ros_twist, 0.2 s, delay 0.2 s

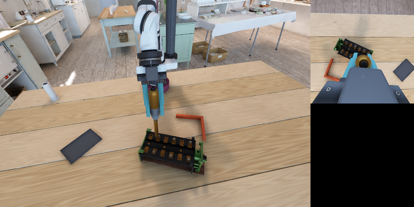R 461 -78 234, 45 -3 -89, -9 -100 -1, 30. Camera 762 -117 539, -74 10 -66, 17 98 -4

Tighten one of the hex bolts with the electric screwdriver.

twist: {linear: {x: 0.000, y: 0.000, z: 0.000}, angular: {x: 0.00, y: 0.00, z: 0.00}}
gripper: {position: 0.000}
